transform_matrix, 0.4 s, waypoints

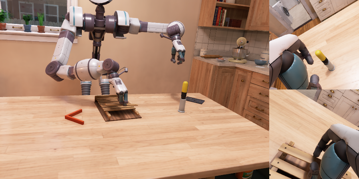R 762 56 73, -1 12 -99, 100 8 0, 8, tips 25 37 134, 27 73 136, 9 56 78. L 598 477 305, 1 0 -100, -99 -12 -1, 18, tips 24 -31 134, 25 -85 136, 8 -55 93. Base. Camera 1924 -261 539, -91 30 -29, 29 95 8
right matrix: -0.084 0.996 -0.008 0.762 0.989 0.084 0.125 0.056 0.125 0.002 -0.992 0.073; gripper: 0.008; thumb: 0.025 0.037 0.134; index: 0.027 0.073 0.136; middle: 0.009 0.056 0.078
left matrix: 0.121 -0.993 0.005 0.598 -0.993 -0.121 0.001 0.477 0.000 -0.006 -1.000 0.305; gripper: 0.018; thumb: 0.024 -0.031 0.134; index: 0.025 -0.085 0.136; middle: 0.008 -0.055 0.093
base: 0.000 0.000 0.000

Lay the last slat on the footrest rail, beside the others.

right matrix: -0.077 0.995 -0.063 0.761 0.986 0.085 0.142 0.056 0.147 -0.052 -0.988 0.066; gripper: 0.000; thumb: 0.026 0.043 0.131; index: 0.028 0.068 0.134
left matrix: 0.121 -0.993 0.005 0.598 -0.993 -0.121 0.001 0.477 0.000 -0.005 -1.000 0.305; index: 0.026 -0.085 0.136
